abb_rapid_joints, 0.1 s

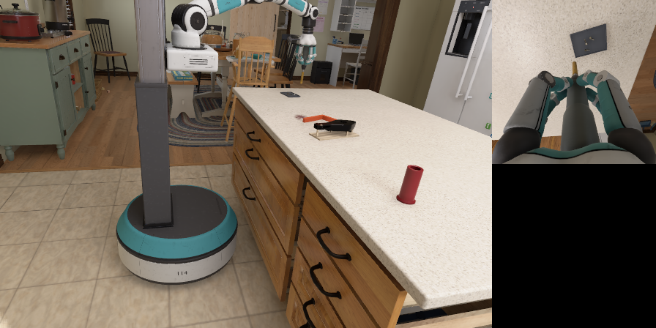R joints -26 61 44 0 73 -4, 723 328 962, 3 1 -100, 86 50 3, 25, tips 0 -16 145, 19 -6 145, 14 20 146, -13 18 145, -16 -5 145. Torso joints 680. Base. Camera -49 -1457 1184, 23 88 -41, 97 -23 6
MoveAbsJ [-26.2,61.2,43.7,0.0,73.4,-4.1], vmax, fine, tool0;
g_MoveTo 25.5;
Set_thumb [0.0,-16.1,144.6];
Set_index [19.4,-5.7,145.3];
Set_middle [14.1,19.7,145.7];
Set_ring [-13.0,17.6,145.0];
Set_little [-16.1,-5.3,145.3];
Set_torso [679.7];
Set_base [0.0,0.0,0.0];

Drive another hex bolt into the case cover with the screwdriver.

MoveAbsJ [-26.1,61.1,43.8,0.1,73.4,-4.1], vmax, fine, tool0;
g_MoveTo 10.5;
Set_thumb [-1.0,4.9,130.8];
Set_index [-18.7,15.0,107.4];
Set_middle [-11.8,-16.4,105.7];
Set_ring [17.1,-11.4,110.0];
Set_little [9.9,6.7,126.2];
Set_base [-0.1,33.3,0.0];
